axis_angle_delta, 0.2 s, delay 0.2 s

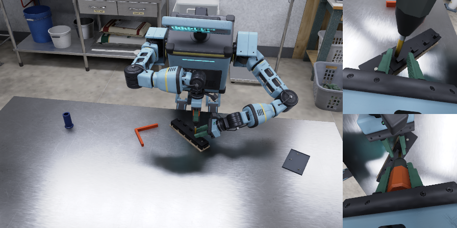R 442 19 169, 0 1 -100, 100 1 0, 33. L 436 30 53, 1 -87 -50, -100 -1 0, 33. Base. Camera 1673 74 1133, -78 -11 -61, -14 99 0

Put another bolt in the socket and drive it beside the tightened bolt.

right position: 0.2 -0.1 -0.3; rotation: -0.87 -0.10 -0.49 0.1; gripper: 0.0
left position: 0.0 0.0 0.0
base: 0.0 0.0 0.0
